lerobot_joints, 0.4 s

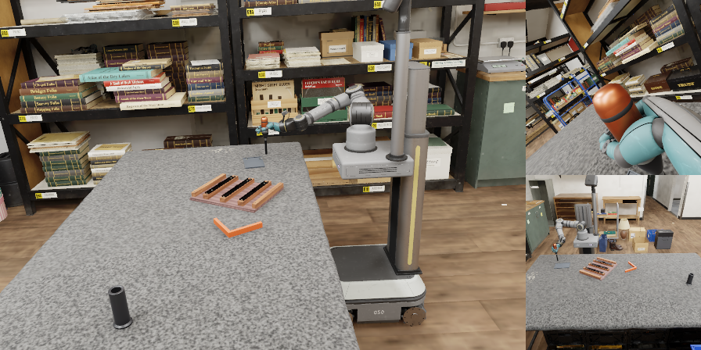R joints 102 81 73 127 -10 -35 10, 532 -186 153, 88 43 -22, 43 -90 -3, 0, tips 13 33 102, 17 39 104, 4 34 101. Torso joints 493. Base. Camera 463 1945 743, 2 -93 -36, -100 0 -6
{"j1.pos": 102.2, "j2.pos": 81.0, "j3.pos": 73.3, "j4.pos": 127.1, "j5.pos": -10.0, "j6.pos": -35.4, "j7.pos": 10.1, "grip.pos": 0, "thumb_x.pos": 12.7, "thumb_y.pos": 33.2, "thumb_z.pos": 102.4, "index_x.pos": 17.3, "index_y.pos": 38.6, "index_z.pos": 103.9, "middle_x.pos": 3.7, "middle_y.pos": 34.0, "middle_z.pos": 101.0, "t1.pos": 492.9, "forward.pos": 0.0, "left.pos": 0.0, "turn_left.pos": 0.0}

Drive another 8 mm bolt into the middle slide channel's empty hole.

{"j1.pos": 98.0, "j2.pos": 81.7, "j3.pos": 72.7, "j4.pos": 124.9, "j5.pos": -9.3, "j6.pos": -37.4, "j7.pos": 9.8, "grip.pos": 0, "thumb_x.pos": 18.6, "thumb_y.pos": 51.4, "thumb_z.pos": 95.0, "index_x.pos": 15.3, "index_y.pos": 17.2, "index_z.pos": 90.2, "middle_x.pos": 3.8, "middle_y.pos": 32.2, "middle_z.pos": 100.1, "t1.pos": 493.0, "forward.pos": 0.1, "left.pos": 0.2, "turn_left.pos": 0.0}
